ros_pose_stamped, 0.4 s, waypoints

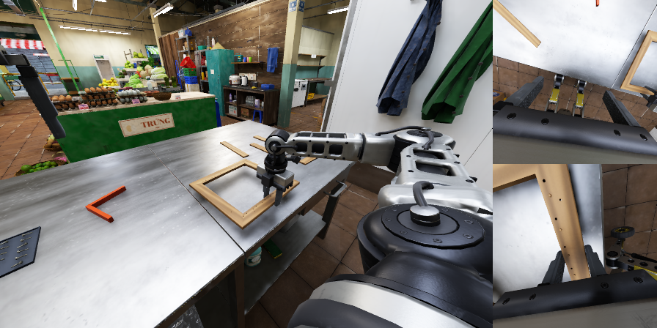R 353 -436 807, 1 0 -100, -100 1 -1, 37. L 440 22 1126, 0 0 -100, 0 -100 0, 110. Base. Head -45 30. Camera 104 -64 1197, 61 -61 -50, -71 -71 0
right_pose: {position: {x: 0.3528, y: -0.4365, z: 0.8065}, orientation: {x: -0.704, y: 0.710, z: -0.004, w: 0.003}}
right_gripper: {position: 0.0374}
left_pose: {position: {x: 0.4395, y: 0.0224, z: 1.1258}, orientation: {x: 1.000, y: 0.001, z: 0.000, w: 0.000}}
left_gripper: {position: 0.1100}
base: {forward: 0.0000, left: 0.0000, turn_left: 0.000}
head: {pan: -0.785, tilt: 0.523}

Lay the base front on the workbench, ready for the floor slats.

right_pose: {position: {x: 0.3265, y: -0.4403, z: 0.7842}, orientation: {x: -0.685, y: 0.729, z: -0.007, w: 0.008}}
right_gripper: {position: 0.0269}
left_pose: {position: {x: 0.4395, y: 0.0225, z: 1.1259}, orientation: {x: 1.000, y: 0.001, z: 0.000, w: 0.000}}
